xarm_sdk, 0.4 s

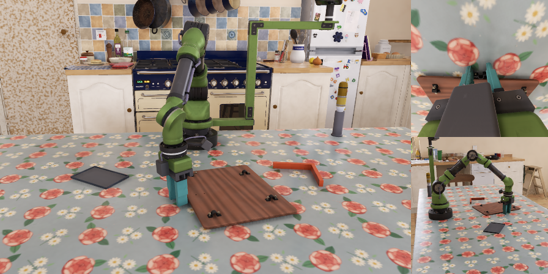R 470 -79 13, -3 6 -100, -89 -45 0, 32. Camera 1259 -83 433, -95 9 -31, 9 100 1
arm.set_servo_cartesian([469.7, -78.8, 12.9, -180.0, 3.8, -63.0])
arm.set_gripper_position(287)

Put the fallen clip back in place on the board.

arm.set_servo_cartesian([471.9, -85.2, 15.1, -179.9, 3.7, -62.9])
arm.set_gripper_position(199)
